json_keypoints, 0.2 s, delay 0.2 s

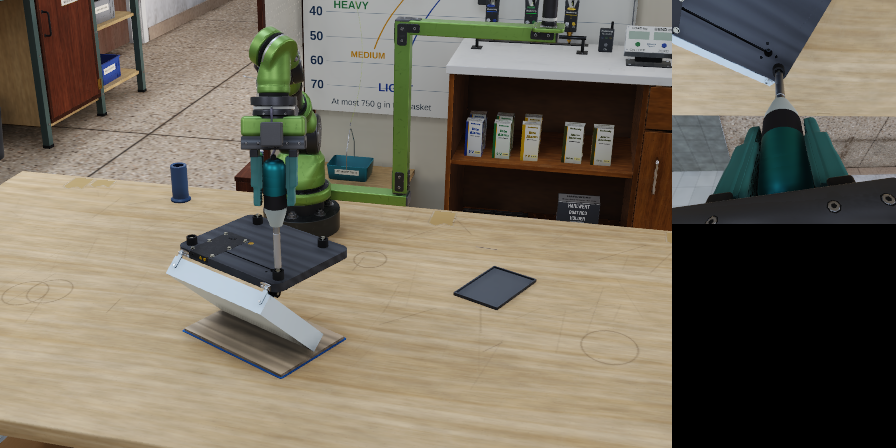R 577 140 309, 28 7 -96, -23 97 0, 39. Camera 1824 575 840, -88 -24 -40, -26 97 -1
{"arm": {"points": [542.9, 131.4, 423.4, 583.8, 111.0, 308.6, 570.1, 168.5, 308.7]}}

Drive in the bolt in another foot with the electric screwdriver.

{"arm": {"points": [542.9, 130.7, 417.2, 582.7, 115.0, 302.5, 571.3, 163.0, 302.6]}}
